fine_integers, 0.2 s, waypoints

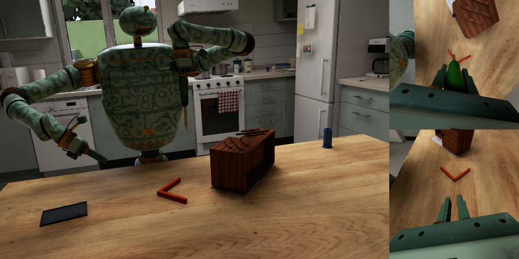R 472 -173 171, -1 76 -65, 96 18 20, 16. L 421 138 372, 0 -2 -100, 100 0 0, 35. Base. Camera 1479 -29 538, -94 18 -28, 20 98 -7
47194,-17293,17117,-14867,-19728,-9002,1551,42142,13799,37238,22096,22143,-129,3457,0,0,0

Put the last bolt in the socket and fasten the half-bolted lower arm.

48180,-19183,15589,-15122,-21383,-7829,1551,41730,19304,36590,22139,22187,-106,2459,4,-1,0
